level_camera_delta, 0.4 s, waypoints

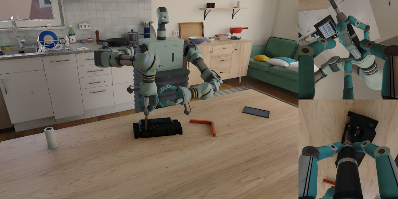R -14 468 923, -5 100 3, 8 -3 100, 23, tips 0 -21 145, 17 9 145, -17 8 145. L 61 430 956, -94 5 -32, 33 3 -94, 54, tips 0 35 147, 30 -18 147, -30 -18 146. Base. Camera 625, 0 41 91, 100 1 0

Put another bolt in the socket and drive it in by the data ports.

R500500500500500500485t502523488i476481482m520486486 L428504474500500500500t500500500i500500500m500500500 B500500500
